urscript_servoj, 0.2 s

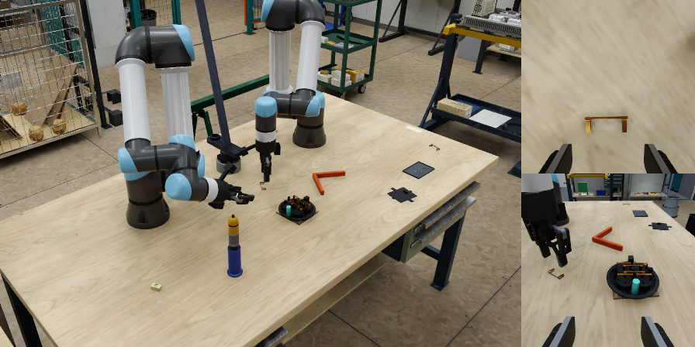R joints -32 -19 147 84 42 -142, 339 -222 143, 0 88 -47, 100 -1 0, 59. L joints 53 5 132 136 90 -73, 199 16 62, -1 0 -100, -81 58 1, 64. Camera 1393 -1133 1067, -62 59 -52, 68 73 0
servoj([-0.5510, -0.3340, 2.5638, 1.4669, 0.7270, -2.4742]) # right
rq_move(78) # right
servoj([0.9200, 0.0862, 2.2966, 2.3811, 1.5671, -1.2743]) # left
rq_move(64) # left

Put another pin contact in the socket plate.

servoj([0.9213, 0.1319, 2.3127, 2.4427, 1.5675, -1.2730]) # left
